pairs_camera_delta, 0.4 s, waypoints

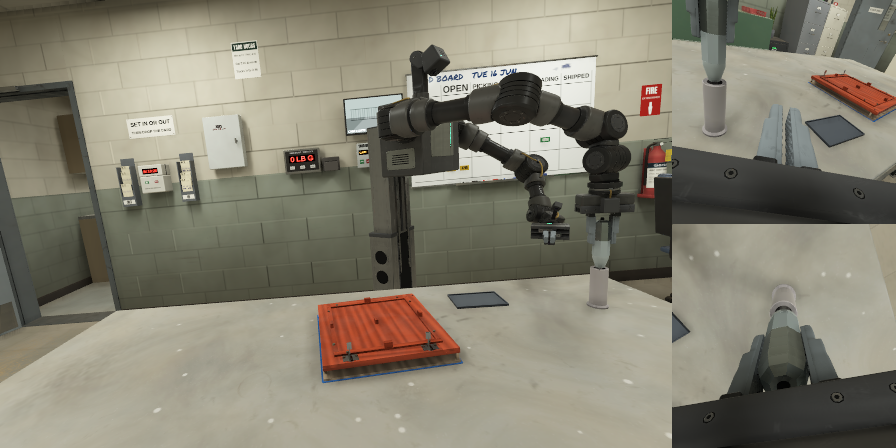R 706 40 836, 9 98 18, 94 -3 -33, 34. L 691 49 1020, -56 25 -79, -82 -2 57, 6. Base. Camera 428, -9 -98 -16

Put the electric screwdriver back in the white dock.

R: position x=+1 y=+8 z=+1 grip=-10 | L: position x=-1 y=+0 z=+0 grip=+2 | base forward=+0 left=+0 turn_left=+0.0
